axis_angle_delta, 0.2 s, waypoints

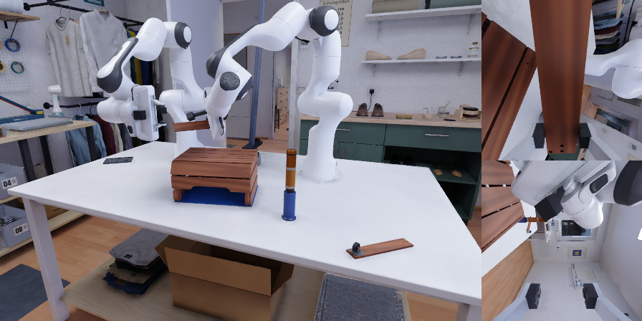R 531 -143 330, 0 100 0, 0 0 100, 50. L 341 -53 272, -53 -59 -61, -41 -45 79, 37. Camera 1372 523 468, -88 -38 -29, -39 92 -1

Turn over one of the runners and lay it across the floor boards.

right position: 0.0 0.0 0.0
left position: 4.0 0.9 1.9; rotation: -0.55 0.38 0.74 16.1; gripper: 2.7
